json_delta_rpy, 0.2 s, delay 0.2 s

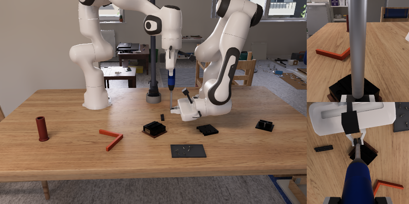R 409 71 314, 0 2 -100, 98 -17 0, 35. L 410 82 116, -1 -100 -8, -100 1 -1, 3. Camera 1541 -49 631, -92 3 -38, 3 100 0

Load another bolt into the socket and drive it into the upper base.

{"right": {"position": {"x": 0.2, "y": 0.0, "z": 1.8}, "rotation": {"roll": 0.0, "pitch": -0.2, "yaw": 0.1}, "grip": 0.00}, "left": {"grip": 0.05}}
